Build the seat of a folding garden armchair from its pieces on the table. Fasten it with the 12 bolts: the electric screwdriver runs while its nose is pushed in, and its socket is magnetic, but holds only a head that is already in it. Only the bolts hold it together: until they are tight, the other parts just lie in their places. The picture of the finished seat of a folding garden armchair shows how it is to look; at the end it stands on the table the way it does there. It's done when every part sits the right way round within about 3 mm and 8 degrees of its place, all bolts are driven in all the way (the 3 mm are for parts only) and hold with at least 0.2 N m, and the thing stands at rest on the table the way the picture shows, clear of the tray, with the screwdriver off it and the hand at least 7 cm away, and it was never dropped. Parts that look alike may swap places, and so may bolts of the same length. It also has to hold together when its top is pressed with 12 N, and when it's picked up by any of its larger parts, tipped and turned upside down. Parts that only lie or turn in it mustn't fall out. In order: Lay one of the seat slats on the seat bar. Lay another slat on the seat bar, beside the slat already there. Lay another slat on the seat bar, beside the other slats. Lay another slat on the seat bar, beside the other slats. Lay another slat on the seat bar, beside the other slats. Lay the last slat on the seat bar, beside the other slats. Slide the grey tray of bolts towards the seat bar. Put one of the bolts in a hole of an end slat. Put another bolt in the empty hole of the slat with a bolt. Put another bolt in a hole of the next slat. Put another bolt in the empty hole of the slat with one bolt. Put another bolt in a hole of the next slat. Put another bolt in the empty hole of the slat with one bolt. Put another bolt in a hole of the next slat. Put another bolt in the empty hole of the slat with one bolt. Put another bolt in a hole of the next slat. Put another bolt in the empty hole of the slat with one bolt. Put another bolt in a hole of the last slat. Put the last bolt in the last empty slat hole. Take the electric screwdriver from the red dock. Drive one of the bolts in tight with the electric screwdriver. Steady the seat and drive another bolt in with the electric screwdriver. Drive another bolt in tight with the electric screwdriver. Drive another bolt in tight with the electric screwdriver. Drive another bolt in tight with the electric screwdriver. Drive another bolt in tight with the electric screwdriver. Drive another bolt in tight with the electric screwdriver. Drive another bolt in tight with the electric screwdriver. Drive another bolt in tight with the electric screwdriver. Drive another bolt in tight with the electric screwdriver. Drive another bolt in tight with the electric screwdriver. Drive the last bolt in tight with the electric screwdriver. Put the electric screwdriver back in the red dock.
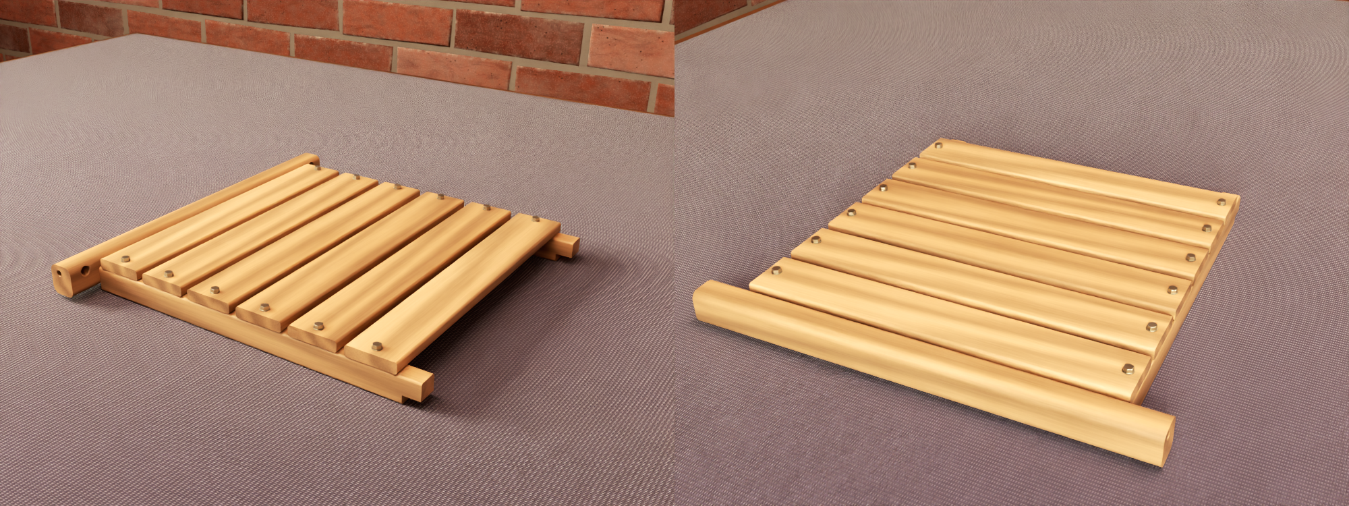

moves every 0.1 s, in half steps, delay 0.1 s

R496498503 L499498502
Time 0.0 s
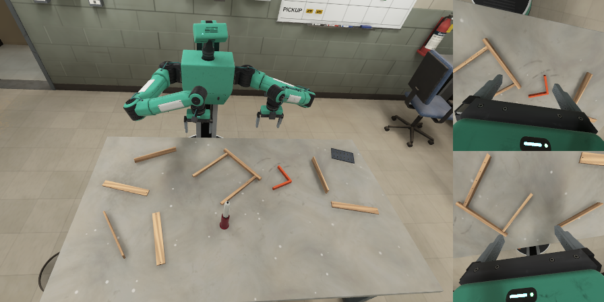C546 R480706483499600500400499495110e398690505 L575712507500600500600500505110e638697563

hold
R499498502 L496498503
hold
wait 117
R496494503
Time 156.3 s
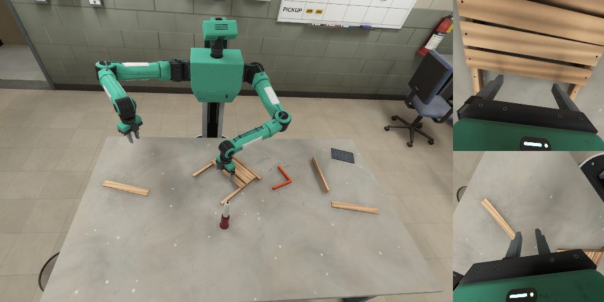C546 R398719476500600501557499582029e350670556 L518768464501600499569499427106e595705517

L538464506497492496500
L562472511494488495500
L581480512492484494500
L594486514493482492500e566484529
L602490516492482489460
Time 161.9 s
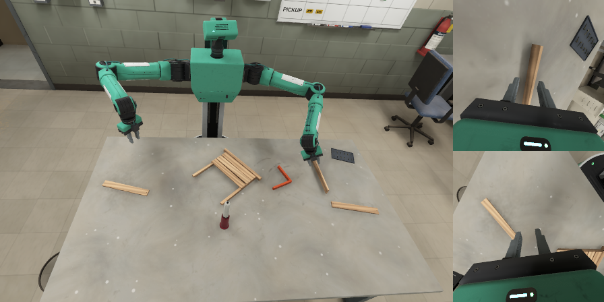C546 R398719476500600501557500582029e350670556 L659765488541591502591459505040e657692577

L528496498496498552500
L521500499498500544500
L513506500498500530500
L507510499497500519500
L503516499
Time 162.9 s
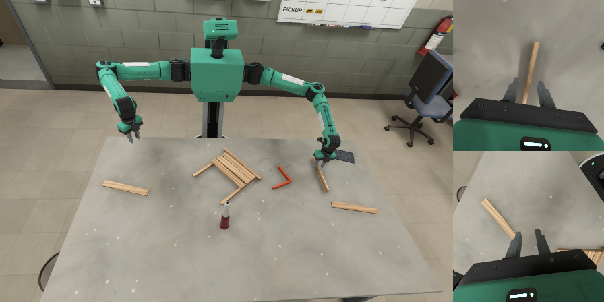C546 R398719476500600501557500582029e350670555 L665772487500600500600500506040e657696578

L499514502
L499506502
L499504502
hold
L499498502500500500460
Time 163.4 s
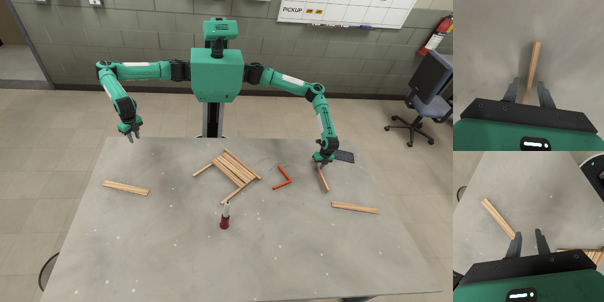C546 R398719476500600501557500582029e350670556 L665776487500600500600500506040e657695577

hold
hold
hold
hold
hold
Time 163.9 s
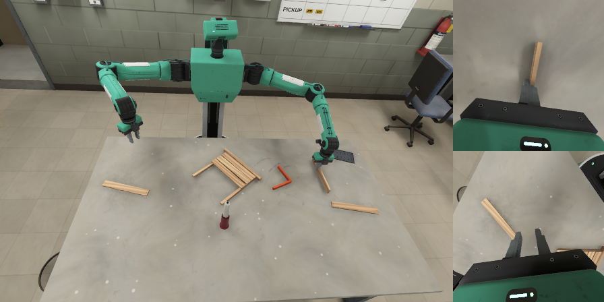C546 R398719476500600501557500582029e350670555 L665776487500600500600500506000e657695577

hold
hold
hold
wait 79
L499498502500500500540
L504496502500500500540
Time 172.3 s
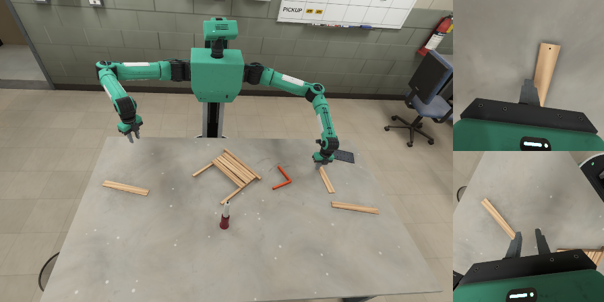C546 R398719476500600501557500582029e350670555 L665776487500600500600500506001e657695577

L508496502500498500540
L514494503500496500537
L518492505500496500500
L522490505500496500500
L525490504500496500500
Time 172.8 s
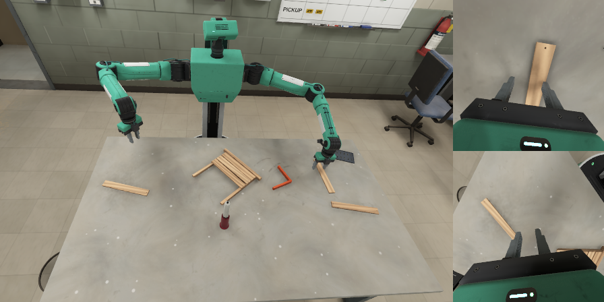C546 R398719476500600501557500582029e350670555 L669774488500600500600500509060e657695577

L519492503
L513494502500498500500
hold
hold
L499498502
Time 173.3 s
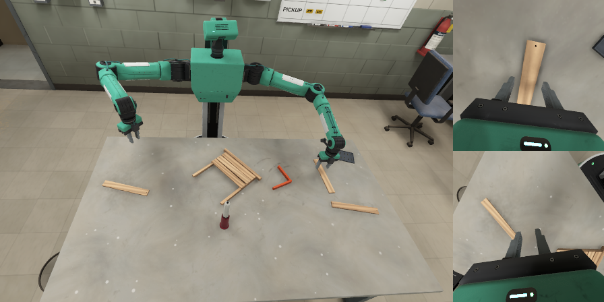C546 R398719476500600501557500582029e350670556 L672774488500600500599500511060e657695577

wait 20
L499500502
L499504502
L499508502498500499500
L499508502
L499508502
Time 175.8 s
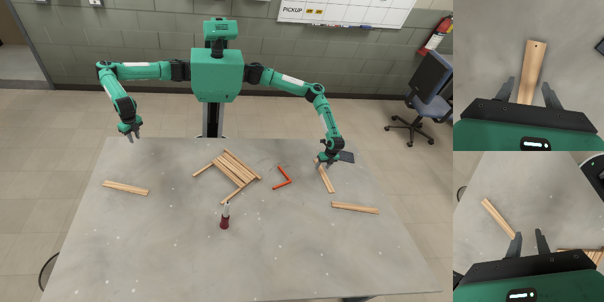C546 R398719476500600501557500582029e350670555 L672775488500600500599500511060e657696577

L499508502
L499510502
L499508502
L499508502
L499508502
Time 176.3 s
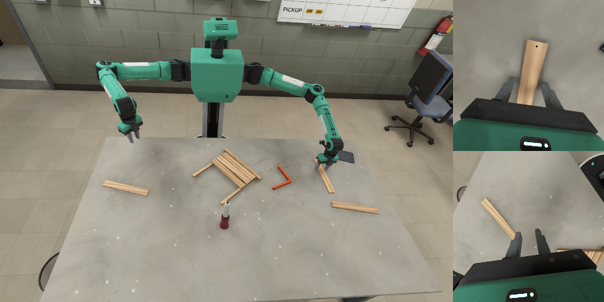C546 R398719476500600501557500582029e350670555 L672778488500600500599500511060e656697577

L499506502
hold
hold
L499498502500500500473
hold
hold
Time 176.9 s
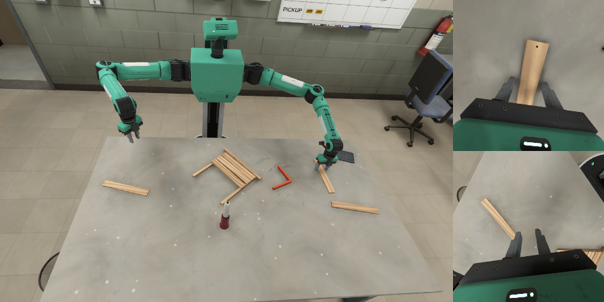C546 R398719476500600501557500582029e350670555 L672779488500600500599500511039e656697576

hold
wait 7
L499498502500500500490
L499492502
L499486502
L499474502
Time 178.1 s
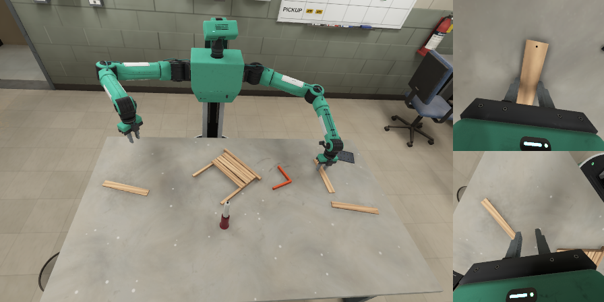C546 R398719476500600501557500582029e350670555 L672778488500600500599500511037e656697577

L500462500
L498454499500502500500
L492452498500504500500
L477456488500512500500
L461464476500520500500
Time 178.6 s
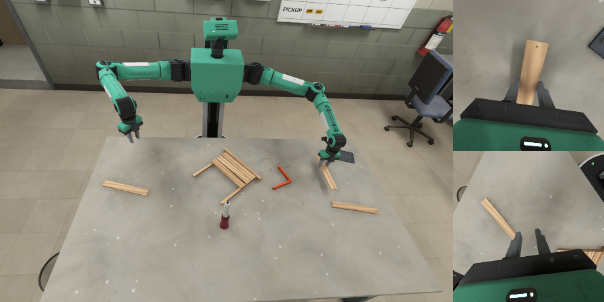C546 R398719476500600501557500582029e350670556 L669767486500600500600500504037e657694578

L439472460500530500500e486490461
L423480449500538500500
L414486445500542500500
L411488446498544499500
L411486446498546499500
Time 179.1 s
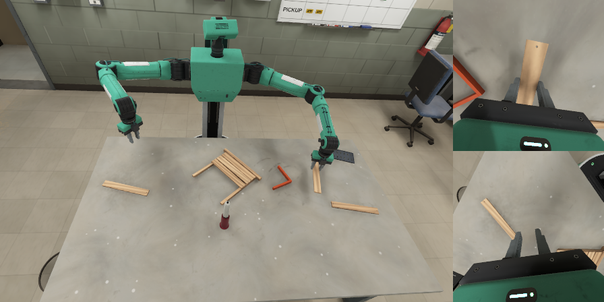C546 R398719476500600501557499582029e350669555 L650763473500600500596500472037e652694566

L409488445500546500500e466498435
L409490449500546500500
L409488454500546500500
L403490462499546502500
L399496469497548501500
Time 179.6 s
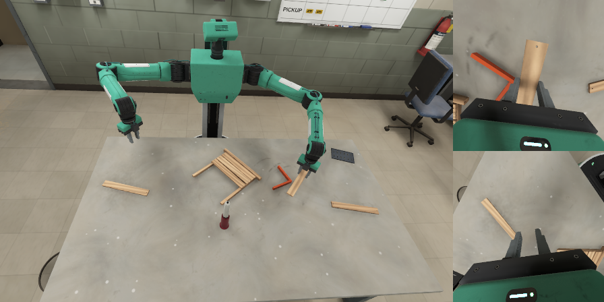C546 R398719476500600501557500582029e350671556 L623760459500600500572500430037e643694551

L396498474498548499500e460500451
L396498476500548500500
L393498477500548500500
L395502478500548500500
L396498479499550502500e448502449
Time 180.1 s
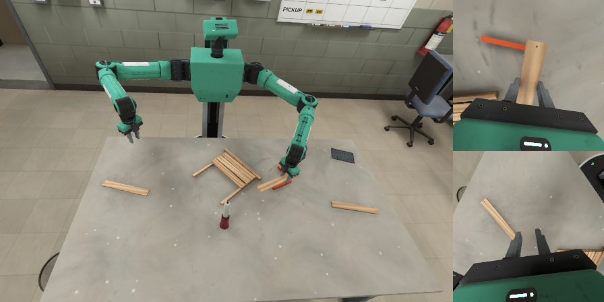C546 R398720476500600501557499582029e350669556 L597761452500600500537500407037e632695538

L398498480499550502500
L399496482498548499500
L398498484498548499500
L398498489499548502500e439500458
Re503502495 L399498496499546502500
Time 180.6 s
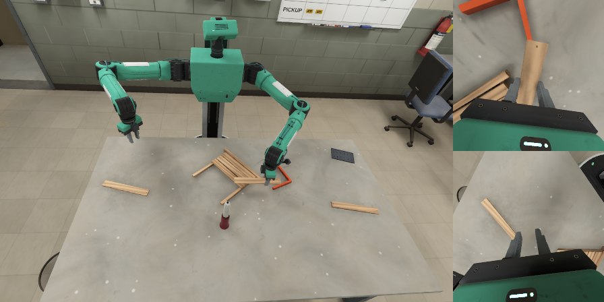C546 R398719476500600501557499582029e350669556 L569761447500600500492500400037e618695527

L399498505500546500500e444502465
Re503506495 L399500514500546500500
L397494513500544500500
L396498515499544502500
L400504516499544502500
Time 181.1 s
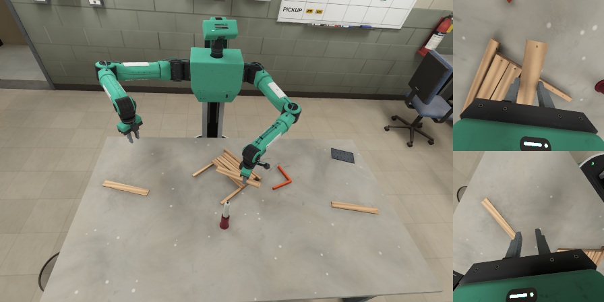C546 R398719476500600501557499582029e350670556 L538761449500600500447500415037e603695518

L405502515500544500500
L421508514500536500500
L440518512499526502500
L465526507499516502500
L483532503500508500500
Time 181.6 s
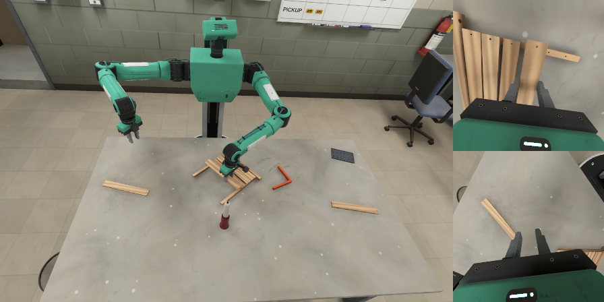C546 R398719476500600501557499582029e350670556 L521766452500600500427500431037e590698514

L495528502
L501518503
hold
L501500503
L501498503
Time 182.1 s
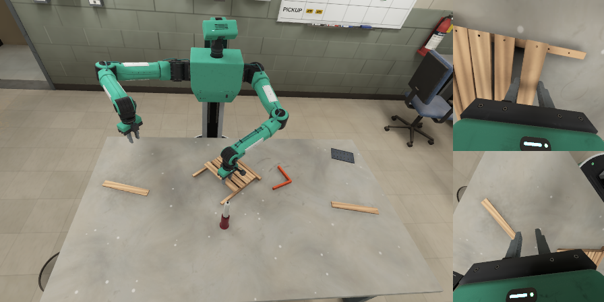C546 R398719476500600501557500582029e350670556 L520770452500600500427500432037e589701514

hold
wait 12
L501502503500502500500
L503506504
L503510504e495502497
L501510503
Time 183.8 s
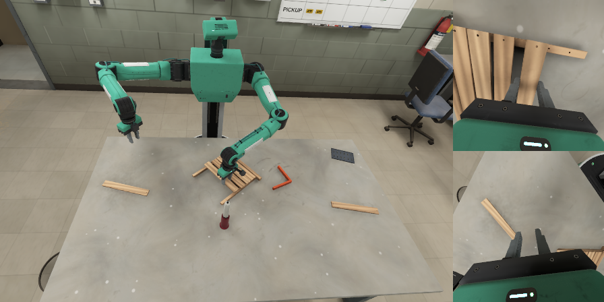C546 R398719476500600501557499582029e350670556 L521771452500600500426500432037e589701514

L499508502
L501506503
L501508503
L501510503
L501510503
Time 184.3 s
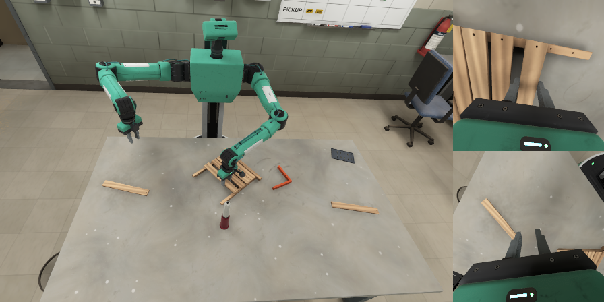C546 R398719476500600501557500582029e350670556 L520774452500600500426500432037e588702514

L502510501
L501498503
hold
L502498501
hold
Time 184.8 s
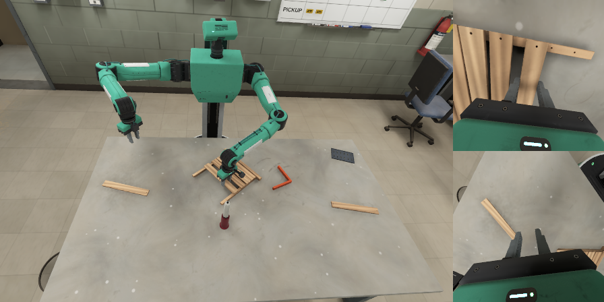C546 R398720476500600501557499582029e350670555 L520775452500600500426500432037e588703514

L504498502
hold
L502498501500500500514
L502498501500500500511
hold
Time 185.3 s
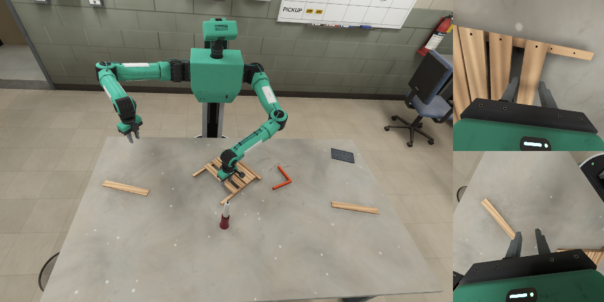C546 R398719476500600501557499582029e350670556 L520775452500600500426500432048e588703514

L503496504
L503492504
L501482503
L501474503
L501472503500494500500
